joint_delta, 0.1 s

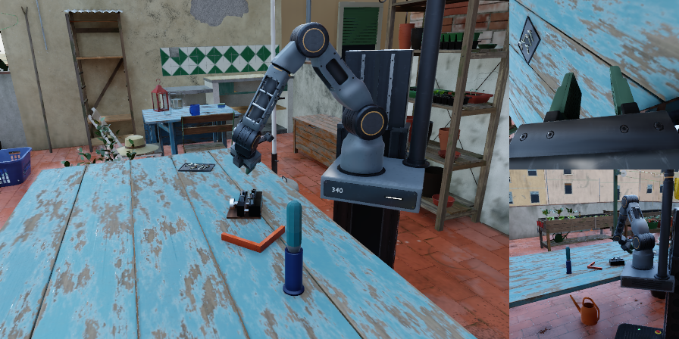R joints 54 31 120 -60 53 10, 176 -383 875, -59 -36 -72, 10 85 -51, 39. Torso joints 472. Base. Camera 1260 194 1277, -85 -42 -32, -44 90 -3

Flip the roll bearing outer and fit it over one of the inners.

R544504491491486569500 B500500500
